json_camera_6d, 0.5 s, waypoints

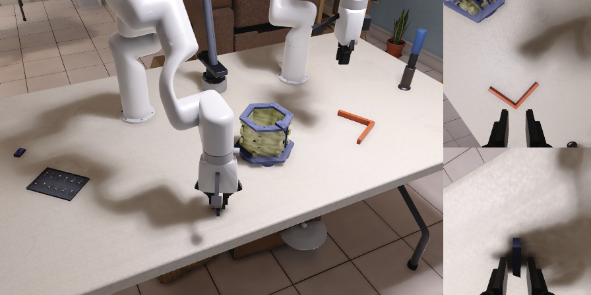R -8 138 1094, 0 79 62, -100 -3 3, 22. L 373 -285 1244, 0 79 62, -4 -62 79, 20. Camera 1572, 0 -79 -62
{"right": {"position": [-0.008, 0.138, 1.094], "rotation": [-0.043, 0.615, -0.788, -0.999, -0.025, 0.035], "gripper": 0.022}, "left": {"position": [0.373, -0.285, 1.244], "rotation": [-0.999, 0.029, -0.030, -0.042, -0.618, 0.785], "gripper": 0.020}}

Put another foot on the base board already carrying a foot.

{"right": {"position": [-0.008, 0.139, 1.094], "rotation": [-0.043, 0.614, -0.788, -0.999, -0.024, 0.036], "gripper": 0.000}, "left": {"position": [0.372, -0.285, 1.244], "rotation": [-0.999, 0.030, -0.030, -0.042, -0.618, 0.785], "gripper": 0.020}}
